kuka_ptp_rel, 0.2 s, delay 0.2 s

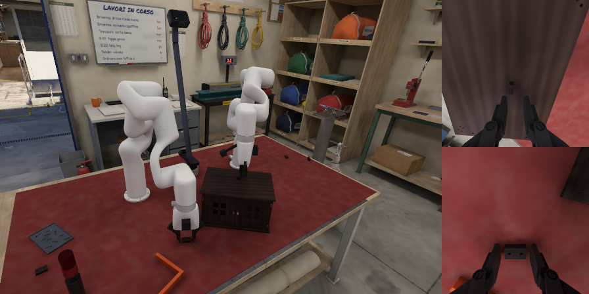R joints 44 13 -31 142 14 28 -154, 460 -248 28, 0 0 -100, 43 90 0, 47. L joints 87 -7 -47 123 -8 61 -80, 412 60 221, 3 2 -100, -83 56 -1, 26. Camera 1110 -556 762, -74 52 -42, 55 83 5

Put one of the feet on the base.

R: GRIP(20.7)
L: PTP_REL {A1 -5.40, A2 -4.15, A3 0.74, A4 2.43, A5 -2.72, A6 0.75, A7 9.80}
